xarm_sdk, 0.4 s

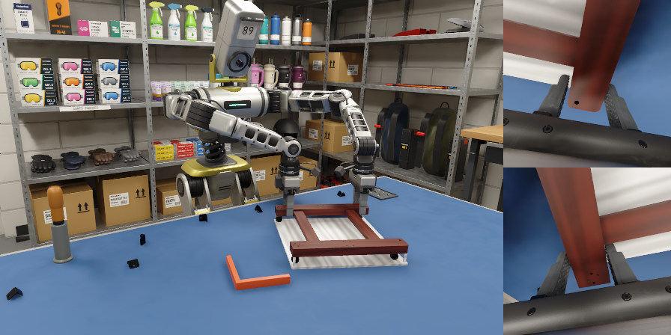R 457 -7 50, 0 0 -100, 89 -45 0, 48. L 567 206 52, 1 0 -100, -89 45 -1, 48. Base. Camera 1376 -726 507, -82 51 -26, 53 85 1
right.set_servo_cartesian([457.1, -6.7, 49.7, 179.9, -0.3, 63.4])
right.set_gripper_position(372)
left.set_servo_cartesian([566.6, 206.1, 51.7, -179.7, 0.2, -116.9])
left.set_gripper_position(372)
base.move(0.0, 0.0, 0.0)

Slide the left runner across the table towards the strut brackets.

right.set_servo_cartesian([451.3, -2.8, 49.8, 179.8, -0.4, 62.9])
right.set_gripper_position(256)
left.set_servo_cartesian([563.4, 208.7, 51.7, -179.8, 0.2, -117.4])
left.set_gripper_position(256)
